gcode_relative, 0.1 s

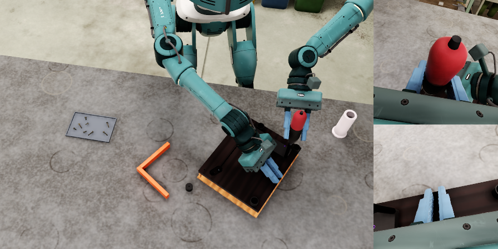R 715 68 825, 53 56 -63, 73 -68 1, 11. L 661 104 960, 84 -19 -51, -24 -97 -4, 34. Base. Camera 1154 -239 1830, -54 6 -84, 10 100 0

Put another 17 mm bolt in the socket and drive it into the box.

T1 G91 G1 X0.0 Y0.0 Z0.0 A0.0 B0.0 C0.0 S10.8
T2 G91 G1 X0.0 Y0.0 Z0.0 A0.0 B0.0 C0.0 S9.6
